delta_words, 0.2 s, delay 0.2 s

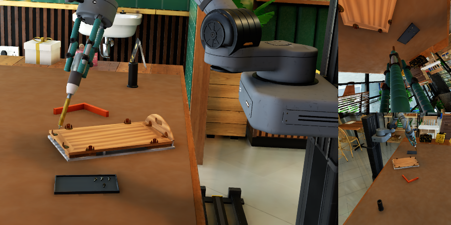R -218 287 1348, -22 87 -45, 98 17 -13, 37. Base. Camera 528, 2 28 96, 100 -6 0

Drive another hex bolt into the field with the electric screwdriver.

R left 34 down 1 away 32 tipaway 14 tipright 6 close 17 B500500500
